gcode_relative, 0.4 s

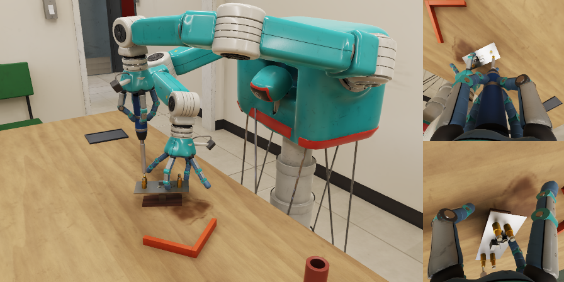R 406 7 810, 17 14 -98, 75 62 22, 85, tips 0 -49 123, 92 0 112, 0 50 123, -96 0 108. L 490 -24 996, -2 -1 -100, 100 -1 -2, 22, tips 0 15 120, 18 0 121, 0 -20 122, -17 0 122. Base. Camera 712 886 1315, -39 -84 -38, -91 42 1

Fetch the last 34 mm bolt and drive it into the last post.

T1 G91 G1 X0.0 Y0.0 Z0.0 A0.0 B0.0 C0.0 S85.9
T2 G91 G1 X0.5 Y0.9 Z-2.5 A0.0 B0.0 C0.0 S6.7
